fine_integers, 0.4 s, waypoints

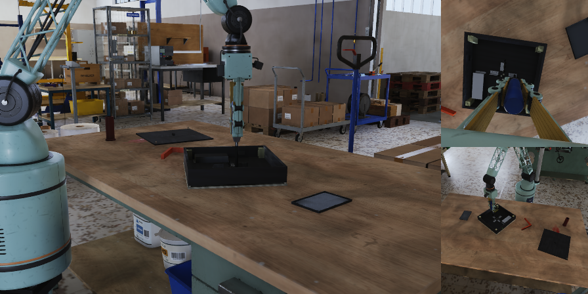R 252 -637 167, 1 -1 -100, -96 -28 -1, 31. Base. Camera -1141 -808 419, 96 15 -22, 16 -99 0
25162,-63688,16686,25122,-18803,221,3075,0,0,0

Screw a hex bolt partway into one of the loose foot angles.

25067,-63934,16637,25132,-18810,172,2104,1,0,0
